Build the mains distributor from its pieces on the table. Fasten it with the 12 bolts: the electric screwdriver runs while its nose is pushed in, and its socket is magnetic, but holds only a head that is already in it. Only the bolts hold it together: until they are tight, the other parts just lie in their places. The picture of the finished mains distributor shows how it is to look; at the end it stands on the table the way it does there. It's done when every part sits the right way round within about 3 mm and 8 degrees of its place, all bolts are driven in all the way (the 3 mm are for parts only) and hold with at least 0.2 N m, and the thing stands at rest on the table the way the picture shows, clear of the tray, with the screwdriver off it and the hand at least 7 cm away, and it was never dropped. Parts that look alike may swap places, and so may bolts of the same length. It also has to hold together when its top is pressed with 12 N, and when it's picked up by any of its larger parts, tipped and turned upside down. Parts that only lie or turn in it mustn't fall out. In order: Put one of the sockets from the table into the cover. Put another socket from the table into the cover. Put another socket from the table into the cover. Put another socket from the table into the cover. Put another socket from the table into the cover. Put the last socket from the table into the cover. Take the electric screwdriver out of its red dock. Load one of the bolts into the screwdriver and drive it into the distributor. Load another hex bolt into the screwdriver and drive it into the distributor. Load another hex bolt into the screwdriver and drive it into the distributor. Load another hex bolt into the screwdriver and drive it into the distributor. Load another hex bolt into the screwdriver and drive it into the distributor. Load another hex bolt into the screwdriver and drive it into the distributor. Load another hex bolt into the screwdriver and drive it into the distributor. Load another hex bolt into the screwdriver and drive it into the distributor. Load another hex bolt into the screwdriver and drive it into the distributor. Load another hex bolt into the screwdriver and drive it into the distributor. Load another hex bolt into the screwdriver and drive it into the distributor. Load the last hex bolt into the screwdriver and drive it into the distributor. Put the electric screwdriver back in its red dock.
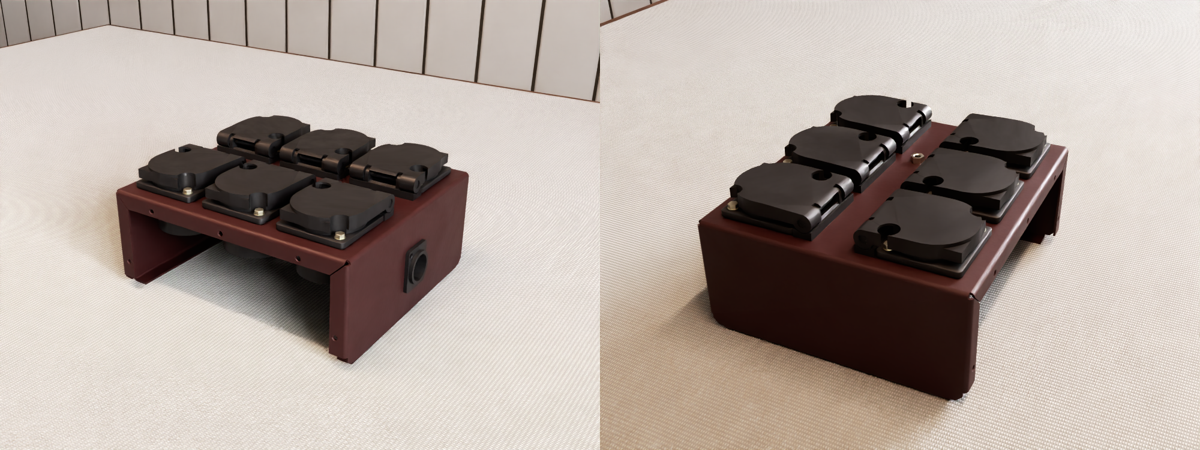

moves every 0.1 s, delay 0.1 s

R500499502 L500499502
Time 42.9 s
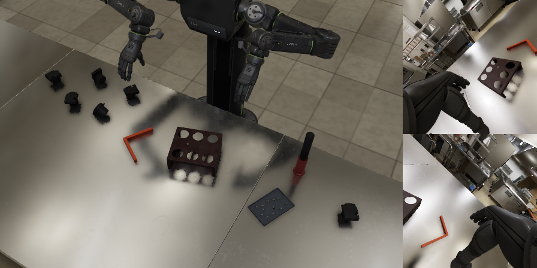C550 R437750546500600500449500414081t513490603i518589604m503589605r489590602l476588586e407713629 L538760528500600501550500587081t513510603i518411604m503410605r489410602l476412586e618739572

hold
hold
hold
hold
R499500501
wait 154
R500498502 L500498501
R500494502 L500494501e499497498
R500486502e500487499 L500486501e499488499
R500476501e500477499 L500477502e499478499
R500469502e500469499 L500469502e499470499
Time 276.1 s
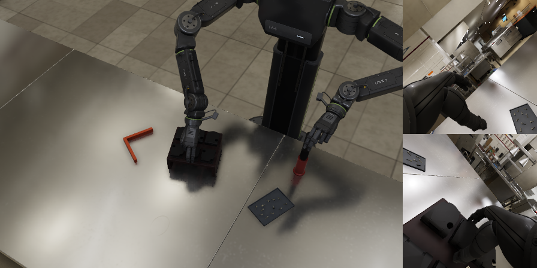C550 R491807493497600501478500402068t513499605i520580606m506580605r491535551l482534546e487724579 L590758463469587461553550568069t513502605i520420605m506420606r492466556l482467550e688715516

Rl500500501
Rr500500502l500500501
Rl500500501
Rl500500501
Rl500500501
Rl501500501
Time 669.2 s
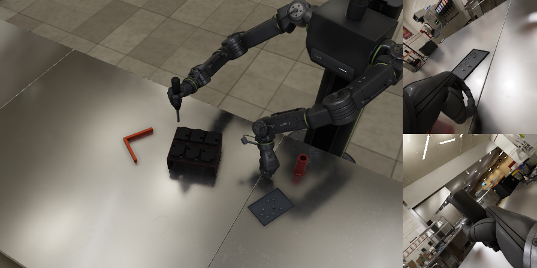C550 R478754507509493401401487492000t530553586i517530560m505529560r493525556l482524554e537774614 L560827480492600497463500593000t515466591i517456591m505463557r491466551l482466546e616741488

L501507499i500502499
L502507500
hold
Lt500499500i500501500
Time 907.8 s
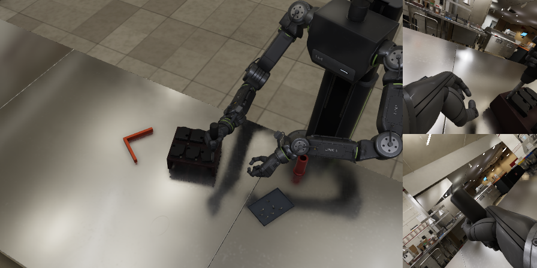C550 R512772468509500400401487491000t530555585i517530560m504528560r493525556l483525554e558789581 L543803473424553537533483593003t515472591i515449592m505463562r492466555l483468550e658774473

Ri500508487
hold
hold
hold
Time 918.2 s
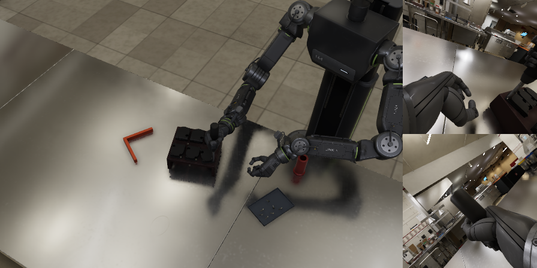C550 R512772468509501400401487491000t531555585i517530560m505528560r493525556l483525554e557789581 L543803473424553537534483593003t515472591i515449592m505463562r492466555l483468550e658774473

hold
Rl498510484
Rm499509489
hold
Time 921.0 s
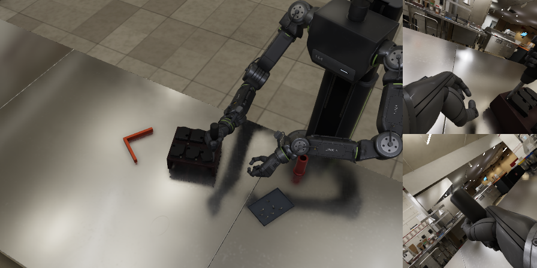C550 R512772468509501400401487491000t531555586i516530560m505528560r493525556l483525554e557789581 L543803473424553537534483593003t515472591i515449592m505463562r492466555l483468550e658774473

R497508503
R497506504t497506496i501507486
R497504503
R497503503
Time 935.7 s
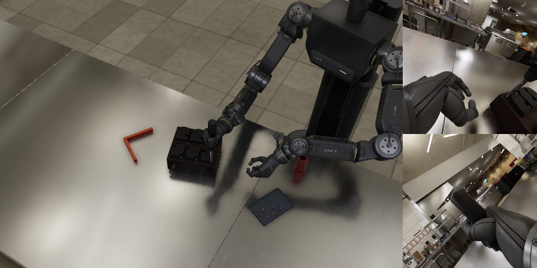C550 R510769470509493401401487492000t530555585i516530560m505528560r493525556l482524553e561792581 L542804473424553537533483593003t515472591i515449592m505463562r492466555l483468550e659774473

hold
Rl498510484
Rm499509488
Rt498505497
hold
Rr498512488l499510484
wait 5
Rr499512487
Rm500509489l500510484
hold
hold
Ri502507485
hold
Rl499510484
Rm501509488
hold
hold
hold
hold
Rm500509489
hold
hold
hold
Ri501507486
Rm499509489
hold
hold
Rt497506497
hold
Rr499512486
Rt498506496
hold
hold
Rm500509488
hold
hold
hold
Ri502507486
Rt499506496m501509489
hold
hold
hold
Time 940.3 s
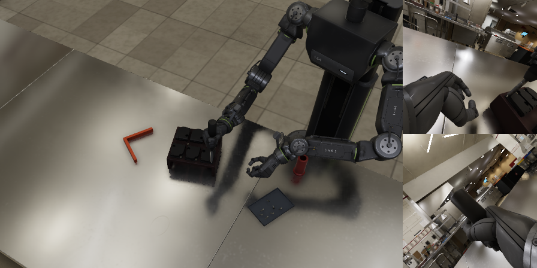C550 R510769470509493401401486492000t530555585i517530560m505528560r493525556l482525553e561792581 L542804473424553537533483593003t515472591i515449592m505463562r492466555l483468550e659774473

hold
hold
Rm500509489l498510485
hold
hold
Rm499509488r498512487
Ri501507486
Rl499510484
hold
hold
hold
Rr499512487
hold
hold
Rl500510484
Rm500509489
hold
hold
hold
Rl499510484
hold
hold
hold
Rm501509489
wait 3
Rt498506497
hold
Rm500509489
hold
R500499501
R501500501
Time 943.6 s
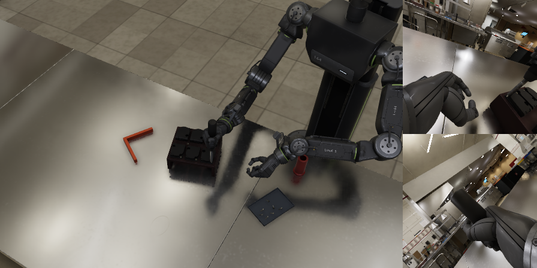C550 R510769470509493401401486492000t530555586i516530560m505528560r493525556l482525553e561792581 L542804473424553537533483593003t515472591i515449592m505463562r492466555l483468550e659774473

R501501501m499509488
R501502501
R501503501
R500503501t498506496
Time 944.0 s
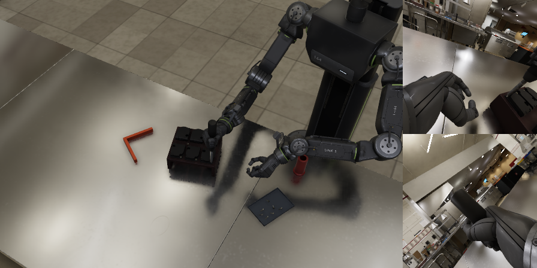C550 R510770470509493401401486492000t530555586i516530560m504528560r493525556l482525553e561792580 L542804473424553537533483593003t515472591i515449592m505463562r492466555l483468550e659774473

R500505501
Rl498509484
R499504500
hold
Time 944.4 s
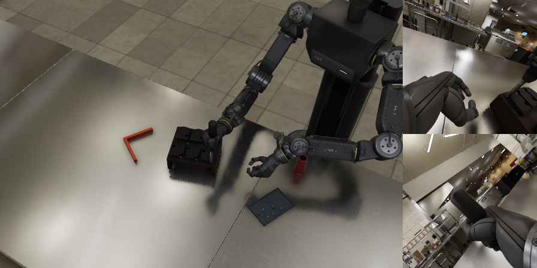C550 R510771470509493401401486492000t530555586i516530560m504528560r493525556l482525553e562792580 L542804473424553537533483593003t515472591i515449592m505463562r492466555l483468550e659774473

R500503501l499510484
hold
Rt498506496m500509489
hold
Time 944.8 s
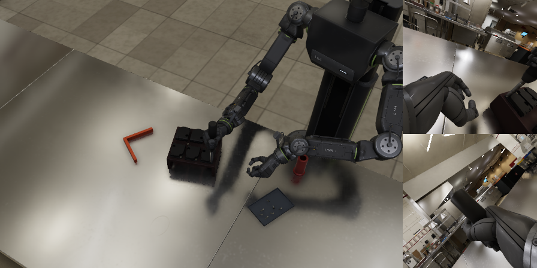C550 R510771469509494401401486492000t530555586i516530560m504528560r493525556l482525553e562792580 L542804473424553537533483593003t515472591i515449592m505463562r492466555l483468550e659774473

Rl499510484
R499502502
hold
hold
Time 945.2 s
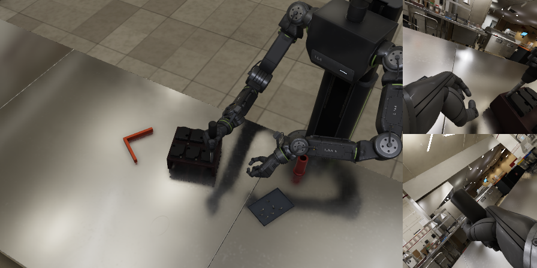C550 R510771469509494401401486492000t530555586i516530560m504528560r493525556l482525553e562792580 L542804473424553537533483593003t515472591i515449592m505463562r492466555l483468550e659774473

R500502502
R500503502
hold
hold
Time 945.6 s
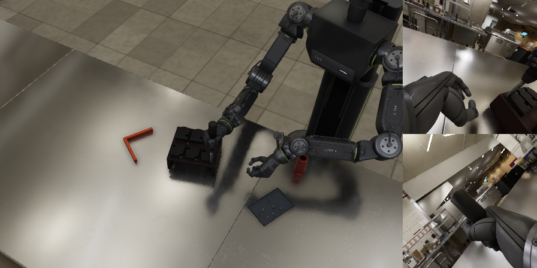C550 R510771469509494401401486492000t530555586i516530560m504528560r493525556l482525553e562792580 L542804473424553537533483593003t515472591i515449592m505463562r492466555l483468550e659774473

R500502501
hold
R499503501
Rm501509488
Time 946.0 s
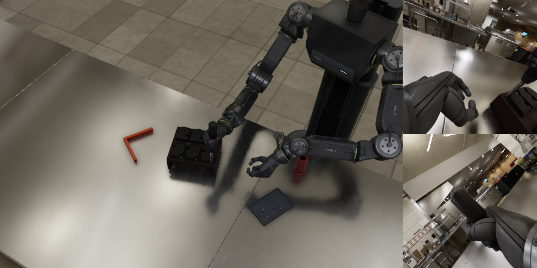C550 R510771469509494401401486492000t530555586i516530560m504528560r493525556l482525553e562792580 L542804473424553537533483593003t515472591i515449592m505463562r492466555l483468550e659774473

Rl500510483
R500502501
hold
Rm500509489
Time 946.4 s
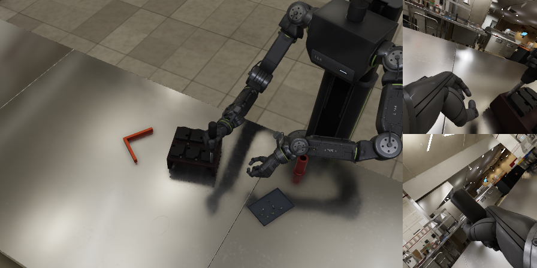C550 R510772469509494401401486492000t530555585i516530560m505528559r493525556l483525553e562792580 L542804473424553537533483593003t515472591i515449592m505463562r492466555l483468550e659774473

hold
R499502502
Rm499509489l499510484
R499503502
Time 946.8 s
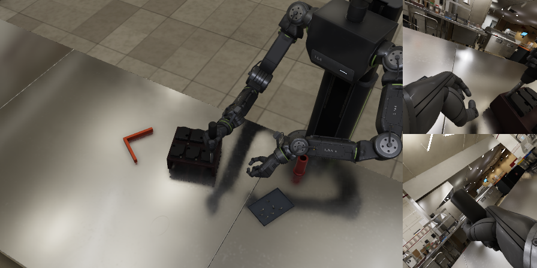C550 R510772469509494401401486492000t530555585i516530560m505528560r493525556l483525553e562792580 L542804473424553537533483593003t515472591i515449592m505463562r492466555l483468550e659774473

hold
hold
Rt498505497
hold
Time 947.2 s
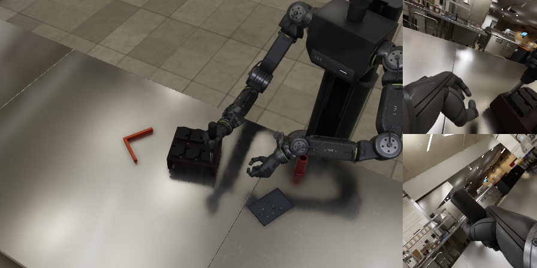C550 R510772469509494401401486492000t530555585i516530560m504528560r493525556l482525553e562792580 L542804473424553537533483593003t515472591i515449592m505463562r492466555l483468550e659774473

R500503501
hold
hold
R500503502l499510484
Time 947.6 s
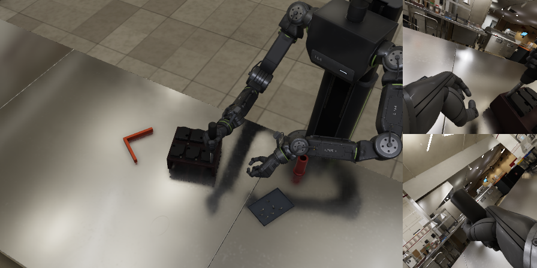C550 R510772469509494401401486492000t530555586i516530560m504528560r493525556l482525553e562792580 L542804473424553537533483593003t515472591i515449592m505463562r492466555l483468550e659774473

hold
hold
hold
hold
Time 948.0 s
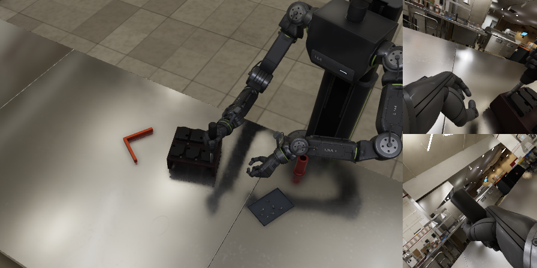C550 R510772469510494401401486491000t530555586i516530560m504528560r493525556l482525553e562792580 L542804473424553537533483593003t515472591i515449592m505463562r492466555l483468550e659774473

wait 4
Rm500509489l498510484
hold
Rl499510484
hold
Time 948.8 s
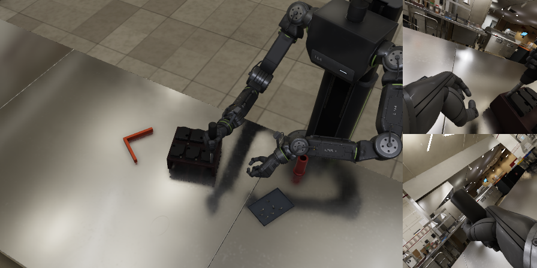C550 R510772469509494401401486492000t530555586i516530560m505528560r492525557l482525553e562792580 L542804473424553537533483593003t515472591i515449592m505463562r492466555l483468550e659774473

Rr498512488
hold
hold
hold
hold
hold
hold
Rr499512487
hold
hold
hold
hold
Rt498504497
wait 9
Rt498505498l500510484
Rm500509488
hold
hold
Rl499510484
Rr498512486
hold
hold
hold
Rt498506496
R499501501
R499499501
R499497501
R500495501
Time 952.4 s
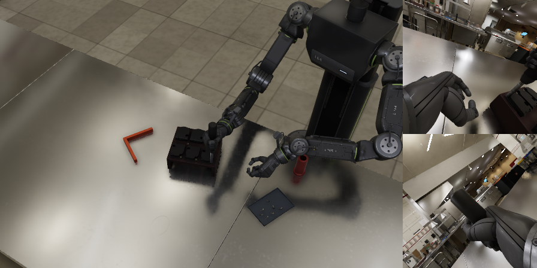C550 R510772469509494401401486492000t530555586i516530560m505528560r492525556l482525553e562792580 L542804473424553537533483593003t515472591i515449592m505463562r492466555l483468550e659774473

R500493501
R500493501r499512487
R501492501l499510484
hold
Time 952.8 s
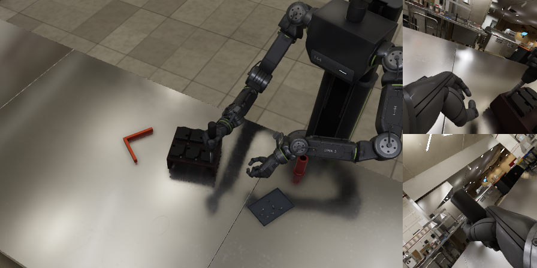C550 R510771469509494401401487492000t530555586i516530560m505528560r492525556l482525553e562792580 L542804473424553537533483593003t515472591i515449592m505463562r492466555l483468550e659774473

R501496502
hold
hold
R501499501
